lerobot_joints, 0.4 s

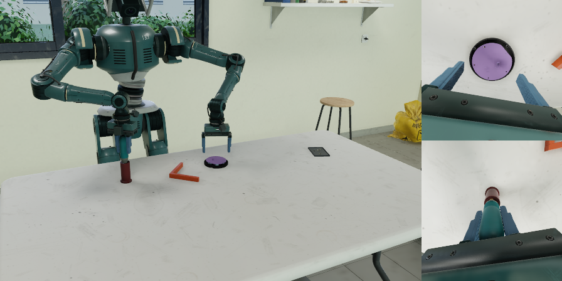R joints 65 37 -87 102 -112 83 -74, 422 -136 901, -1 0 -100, 64 77 0, 33. L joints 66 56 -101 99 -110 63 28, 405 292 830, -1 1 -100, -36 -93 0, 104. Torso joints 489. Base. Camera 1933 -463 1491, -85 40 -34, 42 91 1
{"right_j1.pos": 65.0, "right_j2.pos": 36.9, "right_j3.pos": -87.1, "right_j4.pos": 102.1, "right_j5.pos": -111.8, "right_j6.pos": 82.6, "right_j7.pos": -74.0, "right_grip.pos": 30, "left_j1.pos": 65.7, "left_j2.pos": 56.4, "left_j3.pos": -100.6, "left_j4.pos": 99.1, "left_j5.pos": -110.2, "left_j6.pos": 62.9, "left_j7.pos": 27.6, "left_grip.pos": 94, "t1.pos": 489.3, "forward.pos": 0.0, "left.pos": 0.0, "turn_left.pos": 0.0}

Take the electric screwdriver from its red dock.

{"right_j1.pos": 70.6, "right_j2.pos": 38.1, "right_j3.pos": -83.4, "right_j4.pos": 106.6, "right_j5.pos": -105.8, "right_j6.pos": 89.1, "right_j7.pos": -72.5, "right_grip.pos": 14, "left_j1.pos": 65.6, "left_j2.pos": 56.4, "left_j3.pos": -100.6, "left_j4.pos": 99.1, "left_j5.pos": -110.2, "left_j6.pos": 62.9, "left_j7.pos": 27.7, "left_grip.pos": 94, "t1.pos": 489.5, "forward.pos": 0.0, "left.pos": 0.0, "turn_left.pos": 0.0}
